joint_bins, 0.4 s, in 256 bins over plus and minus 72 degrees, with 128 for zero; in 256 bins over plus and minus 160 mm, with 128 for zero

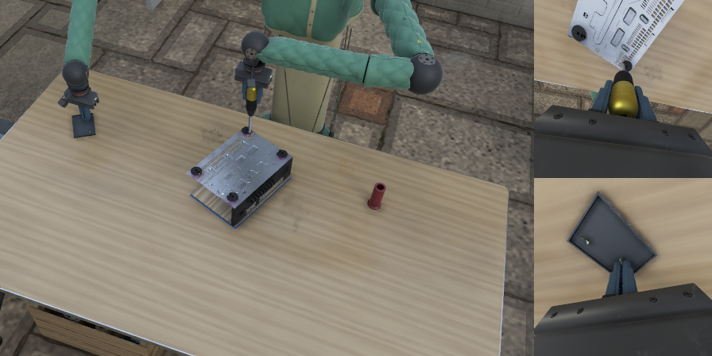R joints 74 76 -98 92 -96 66 18, 686 -654 16, 0 0 -100, 1 -100 0, 2. L joints 92 29 -91 117 -89 89 -92, 627 -30 281, 0 0 -100, 0 -100 0, 37. Torso joints 699. Base. Camera 1972 364 1554, -62 -15 -77, -31 95 7

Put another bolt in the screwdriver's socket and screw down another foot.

128 128 128 128 128 128 128 12 128 128 128 128 127 128 128 3 128 128 128 128
